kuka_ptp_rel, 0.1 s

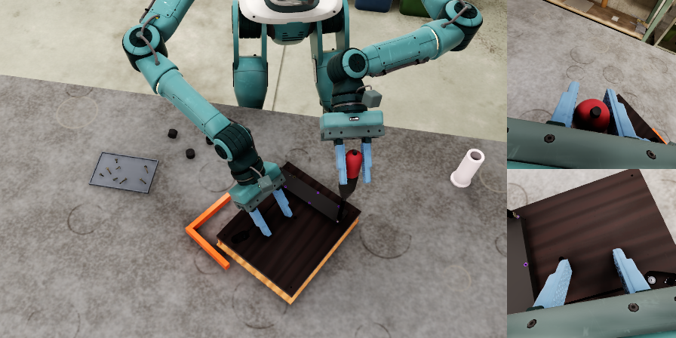R joints 76 35 -85 74 -100 45 0, 651 -136 826, 48 39 -78, 63 -78 0, 56. L joints 88 12 -81 79 -150 73 71, 670 2 1014, 87 -2 -50, -2 -100 1, 33. Torso joints 310. Base. Camera 1154 -239 1830, -54 6 -84, 10 100 0

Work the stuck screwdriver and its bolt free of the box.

R: GRIP(56.1)
L: PTP_REL {A1 0.01, A2 -0.05, A3 0.01, A4 -0.04, A5 0.00, A6 0.02, A7 0.00}
L: GRIP(10.2)
